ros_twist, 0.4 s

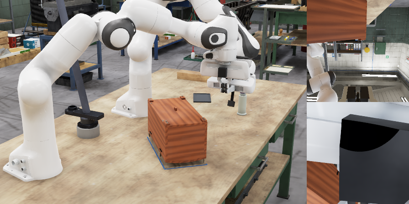R 545 214 248, 0 0 -100, 99 11 0, 6. L 546 225 222, -4 -99 -15, 100 -4 0, 6. Camera 1131 -1455 757, -46 83 -32, 88 48 -1

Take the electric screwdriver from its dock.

right_twist: {linear: {x: 0.000, y: -0.001, z: 0.001}, angular: {x: 0.00, y: 0.00, z: 0.00}}
right_gripper: {position: 0.000}
left_twist: {linear: {x: -0.001, y: 0.016, z: 0.000}, angular: {x: 0.01, y: 0.00, z: 0.00}}
left_gripper: {position: 0.017}
